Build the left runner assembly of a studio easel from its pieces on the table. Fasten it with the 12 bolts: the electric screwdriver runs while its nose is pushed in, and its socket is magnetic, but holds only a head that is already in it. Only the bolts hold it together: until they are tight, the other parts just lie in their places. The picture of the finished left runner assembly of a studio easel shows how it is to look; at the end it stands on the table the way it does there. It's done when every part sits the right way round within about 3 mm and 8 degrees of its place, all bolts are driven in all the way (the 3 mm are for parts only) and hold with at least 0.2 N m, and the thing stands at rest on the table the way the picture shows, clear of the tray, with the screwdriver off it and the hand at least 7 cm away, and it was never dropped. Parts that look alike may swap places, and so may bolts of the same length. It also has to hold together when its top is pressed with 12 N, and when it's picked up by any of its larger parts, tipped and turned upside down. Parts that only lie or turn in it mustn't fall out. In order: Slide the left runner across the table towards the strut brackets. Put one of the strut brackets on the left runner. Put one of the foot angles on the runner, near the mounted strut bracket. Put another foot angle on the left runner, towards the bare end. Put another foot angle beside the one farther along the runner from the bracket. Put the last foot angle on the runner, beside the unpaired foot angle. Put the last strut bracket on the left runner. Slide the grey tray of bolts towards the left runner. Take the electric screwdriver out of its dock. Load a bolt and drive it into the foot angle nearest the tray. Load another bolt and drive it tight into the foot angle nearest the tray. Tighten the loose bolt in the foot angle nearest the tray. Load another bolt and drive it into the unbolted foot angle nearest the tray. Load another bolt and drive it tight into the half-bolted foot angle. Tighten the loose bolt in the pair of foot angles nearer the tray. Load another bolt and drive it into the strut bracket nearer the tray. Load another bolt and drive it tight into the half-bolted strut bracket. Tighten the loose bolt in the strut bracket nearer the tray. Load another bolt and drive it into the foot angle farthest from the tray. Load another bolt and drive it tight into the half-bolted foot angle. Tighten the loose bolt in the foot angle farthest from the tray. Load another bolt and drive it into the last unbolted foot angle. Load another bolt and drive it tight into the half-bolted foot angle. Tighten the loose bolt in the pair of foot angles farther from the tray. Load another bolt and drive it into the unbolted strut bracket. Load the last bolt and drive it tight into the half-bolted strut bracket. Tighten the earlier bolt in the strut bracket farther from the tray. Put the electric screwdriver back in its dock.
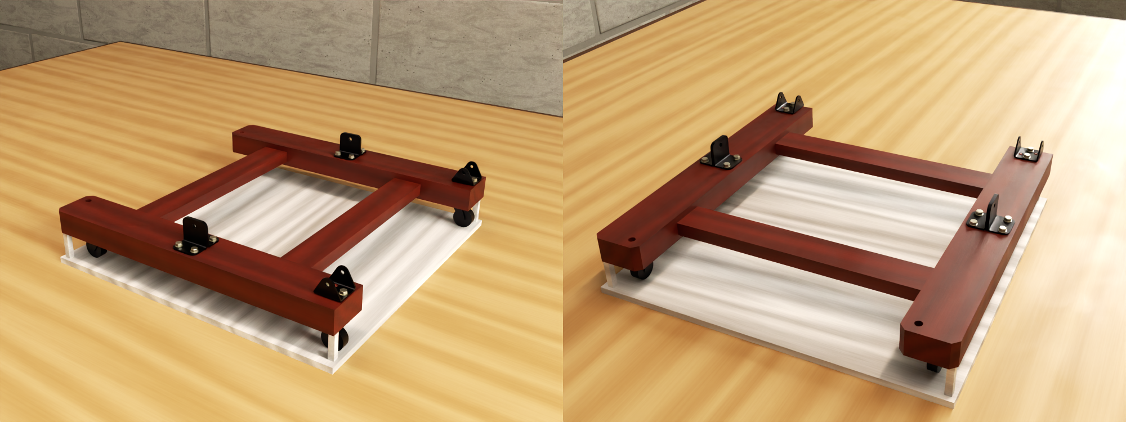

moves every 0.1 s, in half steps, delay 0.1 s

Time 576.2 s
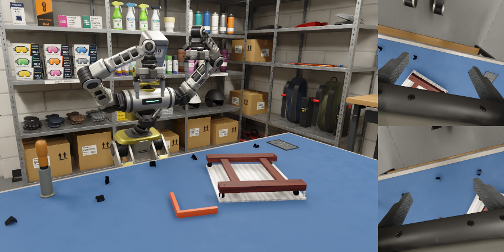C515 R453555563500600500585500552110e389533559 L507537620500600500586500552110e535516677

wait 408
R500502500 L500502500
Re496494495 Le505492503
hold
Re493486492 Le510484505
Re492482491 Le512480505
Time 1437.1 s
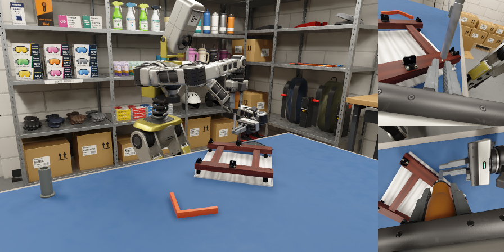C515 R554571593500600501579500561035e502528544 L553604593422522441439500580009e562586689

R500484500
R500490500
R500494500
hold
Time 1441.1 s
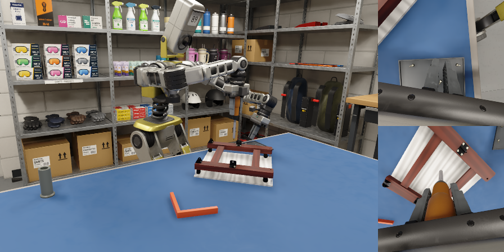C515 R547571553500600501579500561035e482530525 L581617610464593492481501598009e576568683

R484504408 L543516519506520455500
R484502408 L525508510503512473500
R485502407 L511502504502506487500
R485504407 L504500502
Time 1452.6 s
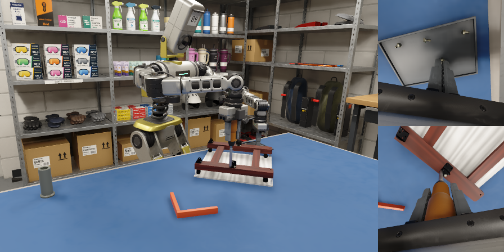C515 R537586509500600500579500561035e466537517 L591628614500600500498500600001e576568685

R500512503
R500512503
R500512503
R498512501
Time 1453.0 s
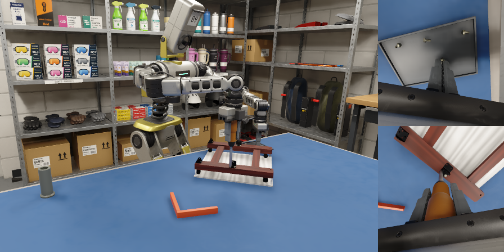C515 R537586510500600499579500561035e466537517 L591628614500600500498500600001e576568685

hold
R500512500
hold
hold
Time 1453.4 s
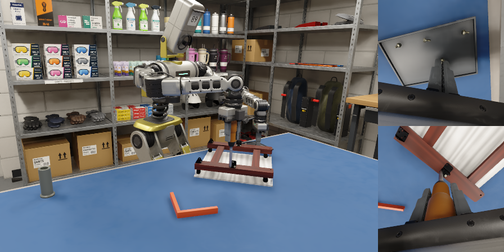C515 R537586509500600500579500561035e466537517 L591628614500600500498500600001e576568685

hold
hold
hold
hold
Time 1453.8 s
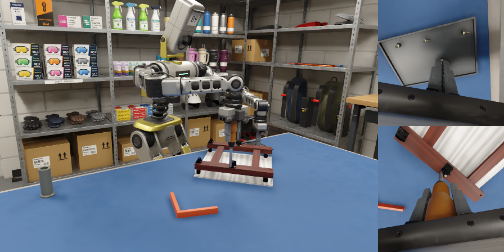C515 R537587509500600500579500561035e466537517 L591628614500600500498500600001e576568685

hold
hold
hold
R501512502
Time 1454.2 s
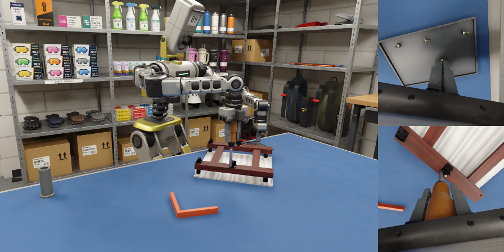C515 R537587509500600500579500561035e466537517 L591628614500600500498500600001e576568685

hold
hold
hold
hold
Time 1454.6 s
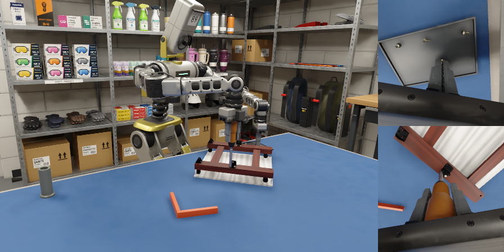C515 R537587509500600500579500561035e466537517 L591628614500600500498500600001e576568685

hold
R500512500
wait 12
R501508502
R501504502
R501498502
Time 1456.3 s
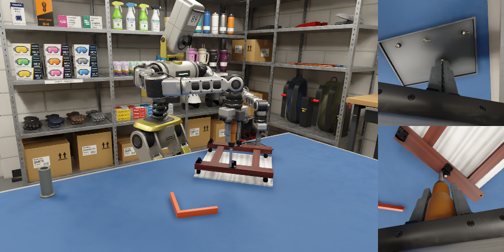C515 R537587509500600500579500561035e466537517 L591628614500600500498500600001e576568685

R501492502
R501488502
R504482502
R510480499 L500502500499500498500
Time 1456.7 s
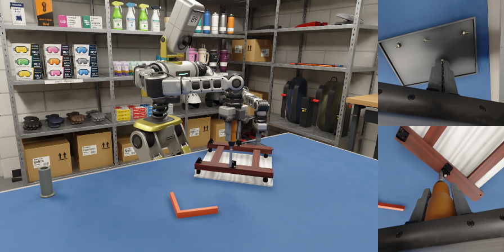C515 R537586509500600500579500561035e466536517 L591628614500600500498500600001e576568685

R517492496
R517500496
R514502495
R510504496
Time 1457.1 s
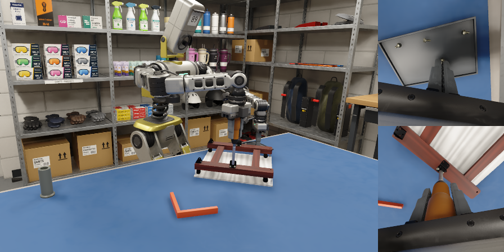C515 R540583509500600501579500561035e469535519 L591628614501600500498500600001e576568685

R504508499
R500508500
R500504500
R500504500
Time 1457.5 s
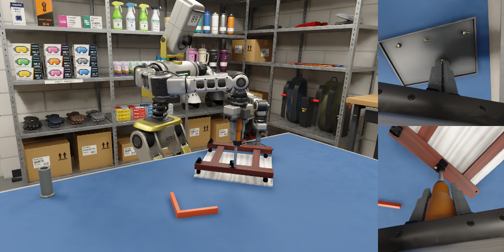C515 R542585508500600500579500561035e471536519 L591628614501600500498500600001e576568685

R500506500
R500508500
R500510500
hold
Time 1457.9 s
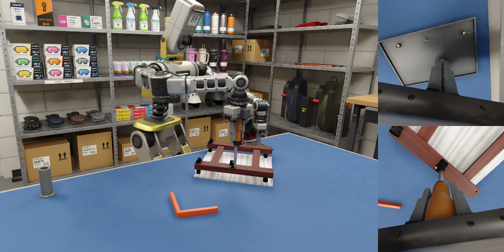C515 R542585508500600500579500561035e471536519 L591628614501600499498501600001e576568685

R499510498
R500512500
R500512500
hold
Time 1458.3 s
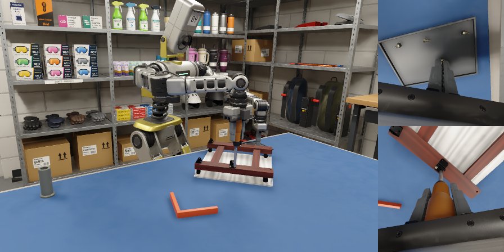C515 R542586508500600500579500561035e470536519 L591628614501600500498501600001e576568685

R500512500
hold
hold
R500512500
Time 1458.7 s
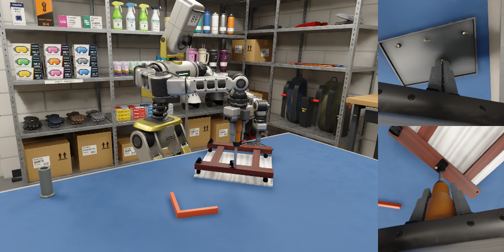C515 R542586508500600500579500561035e471536519 L591628614501600499498501600001e576568685

hold
R501510502
hold
hold
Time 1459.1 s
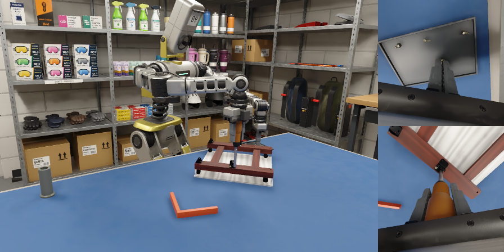C515 R542586508500600500579500561035e471537519 L591628614501600500498501600001e576568685

R500510500
R498512501
hold
hold
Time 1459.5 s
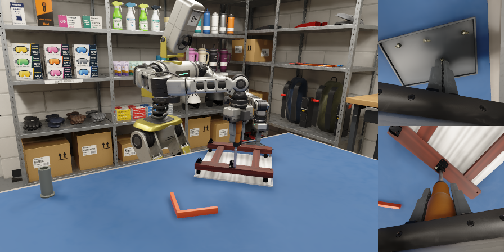C515 R542586508500600500579500561035e471537519 L591628614501600499498501600001e576568685

R500512500
hold
R501512502
hold
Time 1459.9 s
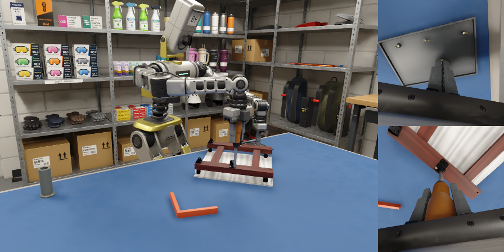C515 R542587508500600500579500561035e470537519 L591628614501600499498501600001e576568685

R500512500
hold
hold
hold
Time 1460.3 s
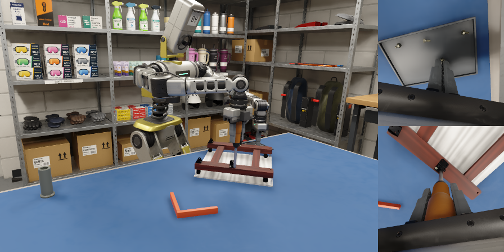C515 R542587508500600500579500561035e471537519 L591628614501600499498501600001e576568685

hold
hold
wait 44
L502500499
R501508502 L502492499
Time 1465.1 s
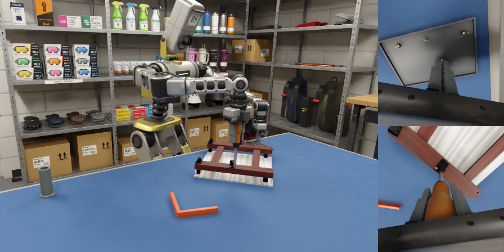C515 R542587508500600500579500561035e470537519 L591628614501600499498501600001e576568685

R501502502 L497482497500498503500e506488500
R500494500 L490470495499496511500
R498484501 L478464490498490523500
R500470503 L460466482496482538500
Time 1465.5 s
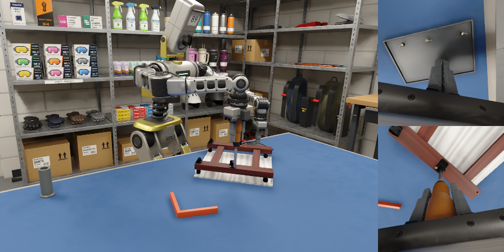C515 R542586508500600500579500561035e471536519 L590624614497600499496501600001e577567685

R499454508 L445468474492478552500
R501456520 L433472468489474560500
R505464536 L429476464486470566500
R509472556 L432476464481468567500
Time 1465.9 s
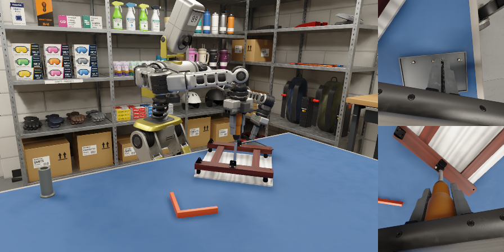C515 R542578510500600500579500561035e470533519 L578617609462592491480501598002e576569682

R512480575 L433472463474468565500
R514484586 L435468462470470563500
R514486592 L440466462470470560500
R513488594 L449470465469472553500
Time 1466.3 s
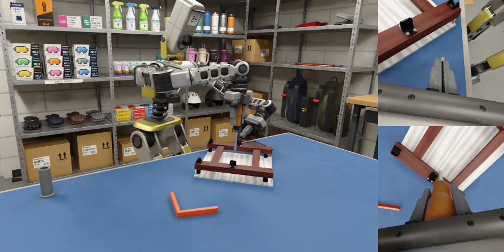C515 R544574526500600500579500561035e473532520 L563610600428560464456501590001e570577685

R513492594 L458474473473478542500
R512494593 L471482482481484530500
R511494591 L484490490489490518500
R511492591 L493496495
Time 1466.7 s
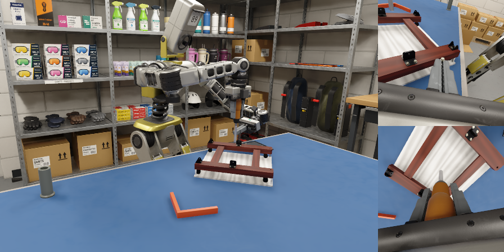C515 R547572547500600500579500561035e480531524 L554605594422525443441500581001e562586689

R511490591e541488528 L499498498498500501500
R511488591 Le504494502
R514490592
R514490592
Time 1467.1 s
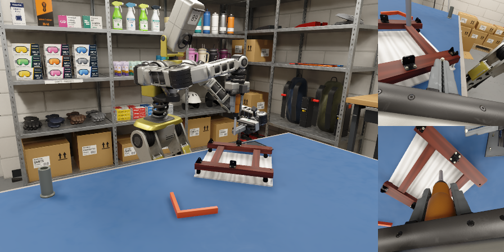C515 R550570567500600500579500561035e489529530 L553604594422521441440500580001e561586689

R512486587
R510488579
R510492566
R507496547
